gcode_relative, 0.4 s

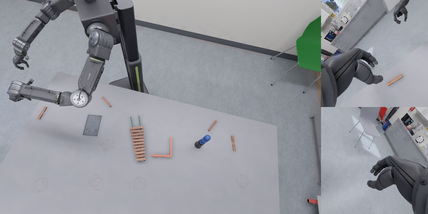R 650 -157 82, -1 -1 -100, 100 5 -1, 22, tips 12 22 104, 19 57 106, 5 56 106, -8 33 55, -18 32 50. L 603 197 203, 0 -1 -100, -80 60 0, 34, tips 13 -16 105, 20 -62 105, 5 -62 106, -9 -34 55, -18 -33 50. Base. Camera 76 900 1137, -20 -35 -92, -92 38 5

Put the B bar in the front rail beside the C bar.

T1 G91 G1 X0.0 Y0.0 Z0.0 A0.0 B0.0 C0.0 S21.9
T2 G91 G1 X-1.3 Y-11.1 Z-76.9 A-0.1 B0.1 C-0.5 S33.9
